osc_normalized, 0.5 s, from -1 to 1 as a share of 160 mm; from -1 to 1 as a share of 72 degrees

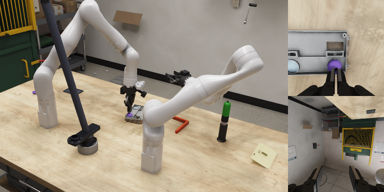R 511 -188 270, 42 91 0, -91 42 0, 52. L 355 -8 75, -5 -1 -100, -97 -23 5, 4. Camera -912 -861 917, 77 46 -45, 52 -85 2

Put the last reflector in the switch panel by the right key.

[0.000, 0.000, 0.000, 0.000, 0.000, 0.000, -0.22, 0.000, 0.003, -0.076, 0.005, -0.019, -0.006, 0.84]
